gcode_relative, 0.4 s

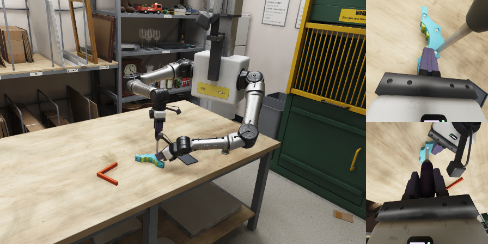R 531 -97 210, 0 0 -100, 73 69 0, 29. L 553 -73 57, 7 -79 -60, -100 -9 0, 0. Base. Camera 1685 657 834, -81 -43 -39, -49 87 7

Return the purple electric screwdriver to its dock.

T1 G91 G1 X0.6 Y0.4 Z15.1 A0.0 B0.0 C0.0 S0.0
T2 G91 G1 X3.0 Y-0.2 Z4.0
